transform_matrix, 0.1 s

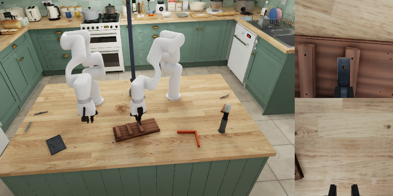R 470 -286 166, 0 1 -100, 0 -100 -1, 18. L 426 23 108, 1 -3 -100, -30 95 -3, 7. Camera 1444 44 1028, -80 4 -60, 7 100 -3
right matrix: 1.000 0.000 0.000 0.470 0.000 -1.000 0.006 -0.286 0.000 -0.006 -1.000 0.166; gripper: 0.018
left matrix: -0.953 -0.302 0.005 0.426 -0.302 0.953 -0.026 0.023 0.003 -0.026 -1.000 0.108; gripper: 0.007

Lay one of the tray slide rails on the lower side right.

right matrix: 1.000 0.000 -0.001 0.470 0.000 -1.000 0.006 -0.286 -0.001 -0.006 -1.000 0.166
left matrix: -0.972 -0.237 0.007 0.426 -0.237 0.972 0.000 0.032 -0.007 -0.002 -1.000 0.087; gripper: 0.000
